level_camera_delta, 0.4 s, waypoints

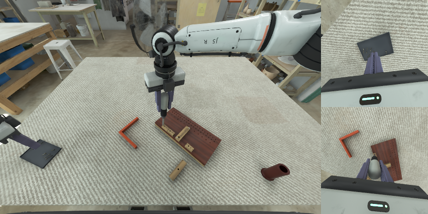R 14 363 328, 0 100 1, 94 0 34, 34. L -560 492 213, 7 100 -1, -87 6 49, 2. Base. Head 0 48. Camera 554, 0 74 67, 100 0 0

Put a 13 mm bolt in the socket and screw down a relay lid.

R500505500499500501466 L573496521505563487499 B500500500
